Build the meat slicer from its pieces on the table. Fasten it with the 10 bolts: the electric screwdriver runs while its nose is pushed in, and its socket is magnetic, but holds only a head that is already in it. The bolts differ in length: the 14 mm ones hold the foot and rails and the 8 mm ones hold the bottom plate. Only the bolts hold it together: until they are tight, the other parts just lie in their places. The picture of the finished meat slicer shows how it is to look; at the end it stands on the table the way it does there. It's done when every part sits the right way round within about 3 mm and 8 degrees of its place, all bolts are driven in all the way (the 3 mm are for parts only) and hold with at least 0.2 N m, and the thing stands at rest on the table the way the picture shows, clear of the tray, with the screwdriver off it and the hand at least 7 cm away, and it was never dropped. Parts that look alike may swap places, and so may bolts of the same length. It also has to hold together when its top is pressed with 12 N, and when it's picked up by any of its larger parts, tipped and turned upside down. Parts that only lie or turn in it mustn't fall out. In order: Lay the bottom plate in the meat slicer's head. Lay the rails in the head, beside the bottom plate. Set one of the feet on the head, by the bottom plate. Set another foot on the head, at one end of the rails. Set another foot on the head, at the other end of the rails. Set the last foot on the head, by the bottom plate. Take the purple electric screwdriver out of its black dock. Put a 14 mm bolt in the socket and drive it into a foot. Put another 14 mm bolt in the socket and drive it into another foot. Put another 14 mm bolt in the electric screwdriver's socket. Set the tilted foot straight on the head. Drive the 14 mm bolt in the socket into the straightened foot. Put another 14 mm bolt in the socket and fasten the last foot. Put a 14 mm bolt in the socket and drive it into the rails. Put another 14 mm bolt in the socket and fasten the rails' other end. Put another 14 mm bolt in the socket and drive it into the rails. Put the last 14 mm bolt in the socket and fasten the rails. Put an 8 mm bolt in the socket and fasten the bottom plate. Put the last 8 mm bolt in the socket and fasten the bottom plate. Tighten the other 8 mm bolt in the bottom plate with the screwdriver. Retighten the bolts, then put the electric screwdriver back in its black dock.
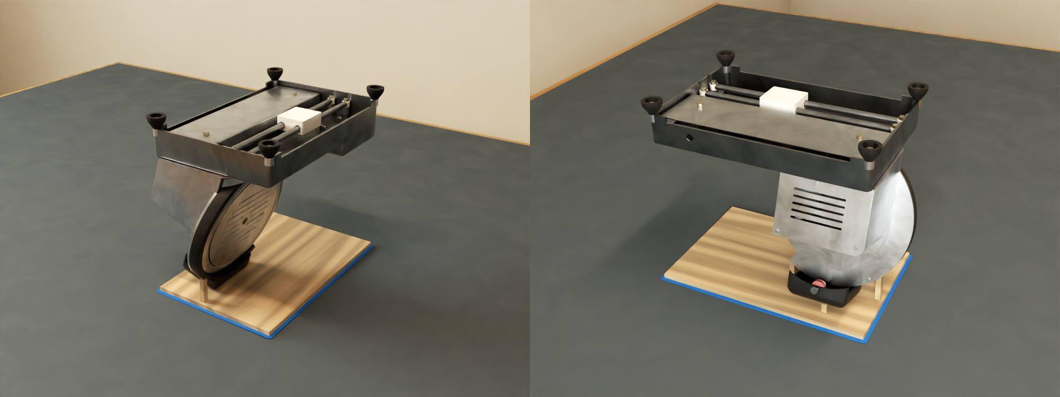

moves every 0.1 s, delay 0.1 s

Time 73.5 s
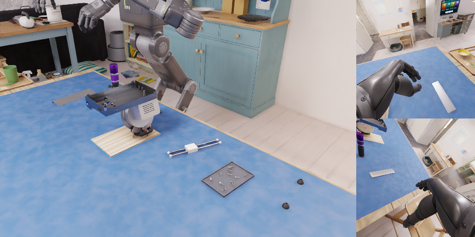C529 R325559655500600499483499401096t515488623i521606624m504606625r487607622l472604602e336538752 L400566560461588529565504576008t515465625i524443626m507441626r490460567l479461560e506560554

L465536525514495486500
L465536525512494485500
L467538525509494484500
L469539526507494484500e449505507
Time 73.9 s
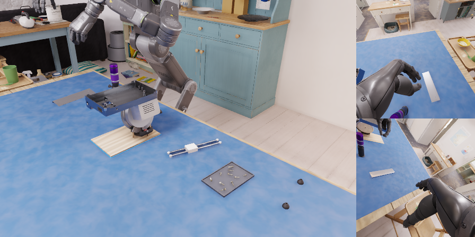C529 R324559655500600499483499401096t515488623i521606624m504606625r487607622l472604602e336538752 L386581570475586544557477579006t515464625i524443626m507443626r490460567l479461560e484568554

L472541526504494485500
L474541525500494486500
L476543525495494488500
L478544525491494489500
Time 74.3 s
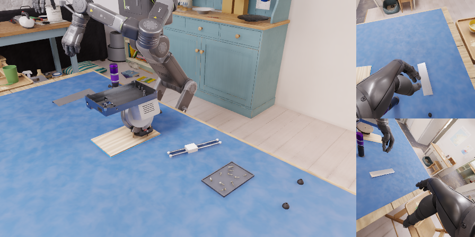C529 R324560655500600499483499401096t515488623i521606624m504606625r487607622l472604602e336538752 L374597581490587548544461581005t515464625i524443626m507443626r490460567l479461560e465571558

L481545526487494491500
L483546527484494493500e463510524
L485547526480495495500
L486547525478496497500
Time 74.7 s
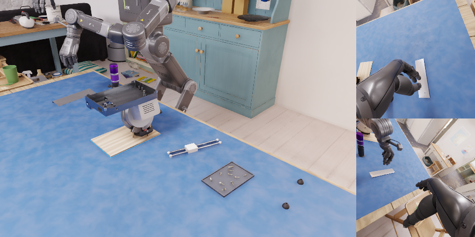C529 R324560655500600499483499401096t515488623i521606624m504606625r487607622l472604602e336538752 L366616591499594533532469589005t515464625i524443626m507443626r490460567l479461560e449575567

L489544522479497498500
L492539517482497499500
L496532512488498500500
L498524507493499501500
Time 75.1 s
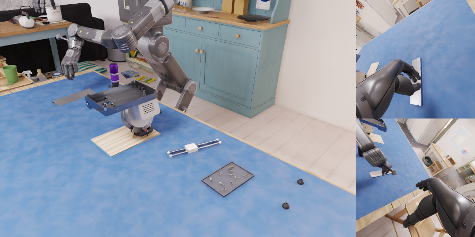C529 R324560655500600499483499401096t515488623i521606624m504606625r487607622l472604602e336538752 L361634598502600506527494596005t515464625i524443626m507443626r490460567l479461560e437581579

L500516503
L501510500e497501504
L501505500499500500500
L501501500
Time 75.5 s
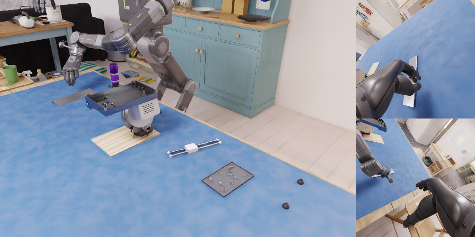C529 R324559655500600499483499401096t515488623i521606624m504606625r487607622l472604602e336538752 L360642600501600500526500597005t515464625i524443626m507443626r490460567l479461560e435584584

hold
hold
hold
hold
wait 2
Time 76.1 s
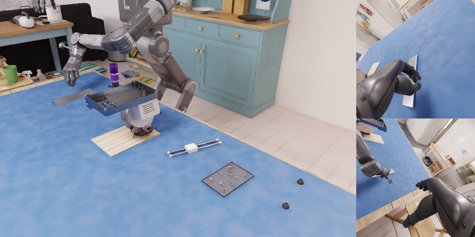C529 R324559655500600499483499401096t515488623i521606624m504606625r487607622l472604602e336538752 L360643600501600499526501597005t515464625i524443626m507443626r490460567l479461560e435584584

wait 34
L502502499
L503505498
L503510496
L504513495
L506515495501500500500
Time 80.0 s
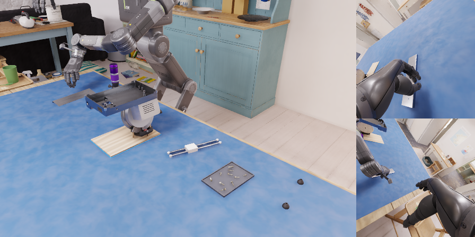C529 R324559655500600499483499401096t515488623i521606624m504606625r487607622l472604602e336538752 L360645599501600499526501597005t515464625i524443626m507443626r490460567l479461560e435585584

L508513495
L512509494
L514506493
L516502492
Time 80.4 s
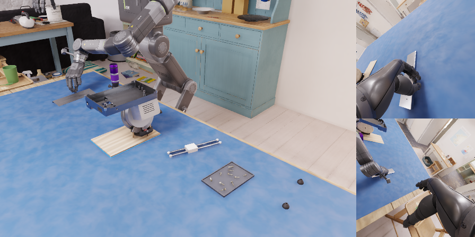C529 R324559655500600499483499401096t515488623i521606624m504606625r487607622l472604602e336538752 L363650597501600500526500597005t515464625i524443626m507443626r490460567l479461560e438587583

L517500490
L518499490e514498487
L517499489
L517499487
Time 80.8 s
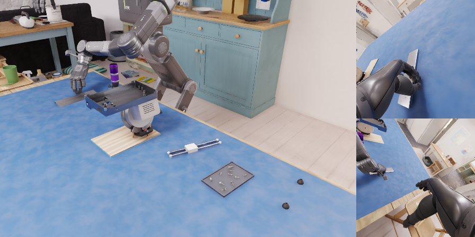C529 R324559655500600499483499401096t515488623i521606624m504606625r487607622l472604602e336538752 L369651594501600500526500597005t515464625i524443626m507443625r490460567l479461560e444588579

L516500486m499499500
L515500486
L514500486
L513499485m500499500
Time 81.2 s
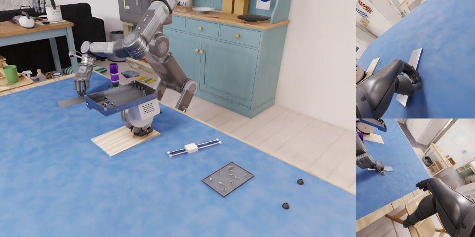C529 R324559655500600499483499401096t515488623i521606624m504606625r487607622l472604602e336538752 L375651589501600500526500597005t515464625i524443626m506443625r490460567l479461560e450587574

L512498486
L509496489e508494491
L506493492
L503486496
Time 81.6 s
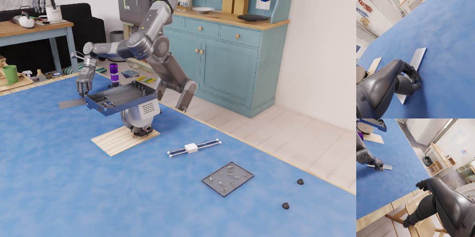C529 R324559655500600499483499401096t515488623i521606624m504606625r487607622l472604602e336538752 L380651583501600500526500597006t515464625i524443626m506443625r490460567l479461560e455586570

L502480499
L501477501
L501478500
L501482500
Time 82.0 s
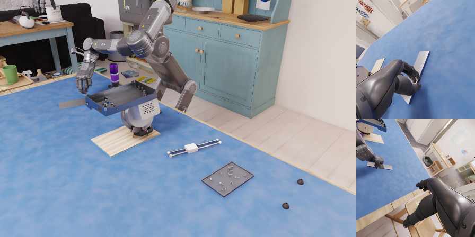C529 R324559655500600499483499401096t515488623i521606624m504606625r487607622l472604602e336538752 L380644583501600500526500597006t515464625i524443626m506442625r490460567l479461560e456583568

L501487500
L501493500
hold
hold
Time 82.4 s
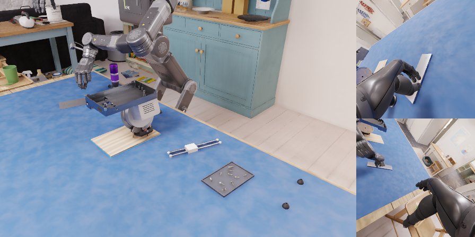C529 R324559655500600499483499401096t515488623i521606624m504606625r487607622l472604602e336538752 L380639583501600500526500597006t515464625i524443626m506442625r490460567l479461560e456581567

hold
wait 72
L502500500501501501500
L505500500502503502500
L510500501503505503500e515497491
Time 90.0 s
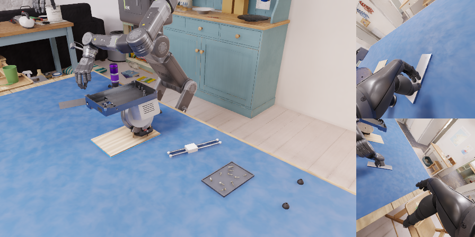C529 R324559655500600499483499401096t515488623i521606624m504606625r487607622l472604602e336538752 L381639583501600500527499596006t515464625i524443626m506442625r490460567l479461560e456581567

L516498506504504503500
L519497511503502501500
L520498515501499499500
L517502515498497498500
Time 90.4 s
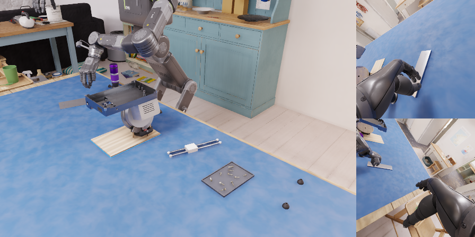C529 R324559655500600499483499401096t515488623i521606624m504606625r487607622l472604602e336539752 L386638586498600504531496595006t515464625i524443626m506442625r490460567l479461560e462581564

L513507513496496498500
L508509509496496498500
L505509504
L503507500
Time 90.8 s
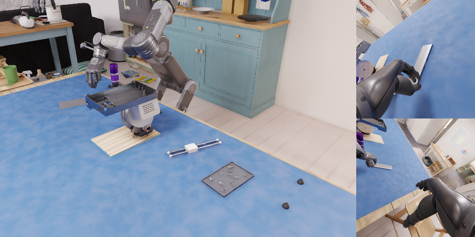C529 R324559655500600499483499402096t515488623i521606624m504606625r487607622l472604602e336539752 L391641590501600500526500597006t515464625i524443626m506442625r490460567l479461560e461585566

hold
hold
hold
hold
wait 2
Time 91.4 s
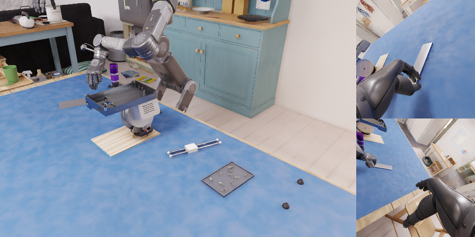C529 R324559655500600499483499401096t515488623i521606624m504606625r487607622l472604602e336539752 L391643590501600500526500597006t515464625i524443626m506442625r490460567l479461560e461585567

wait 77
L500501500
L501503500e498498500
L501507500
L501511499
L502514499
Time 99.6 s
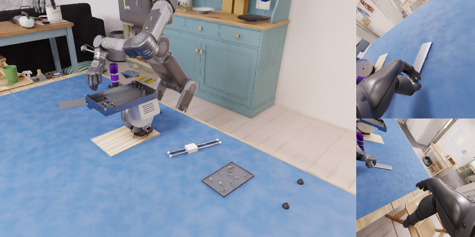C529 R324559655500600499483499401096t515488623i521606624m504606625r487607622l472604602e336538752 L391645590501600500526500597006t515464625i524443626m506442625r490460567l479461560e461585567

L504515497
L507513494499500501500
L509508491
L511504489
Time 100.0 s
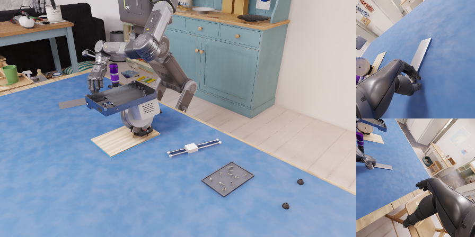C529 R324559655500600499483499401096t515488623i521606624m504606625r487607622l472604602e336538752 L393650589501600499526501597006t515464625i524443626m506442625r490460567l479461560e463587568

L512501487
L513500485m501500501
L513500484e513492491
L511499485
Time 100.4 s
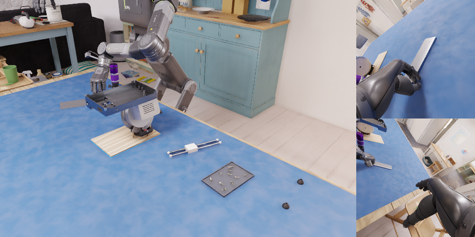C529 R324559655500600499483499401096t515488623i521606624m504606625r487607622l472604602e336538752 L397651584500600499526501597005t515464625i524443626m506444625r490460567l479461560e468586566

L508496488m500498501
L505491492
L502484496
L501479499
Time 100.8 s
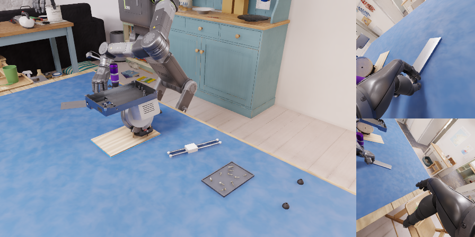C529 R324559655500600499483499401096t515488623i521606624m504606625r487607622l472604602e336538752 L400649579500600499526501597006t515464625i524443626m507443626r490460567l479461560e472583563

L501477501
L501478501
L501483500
L501489499
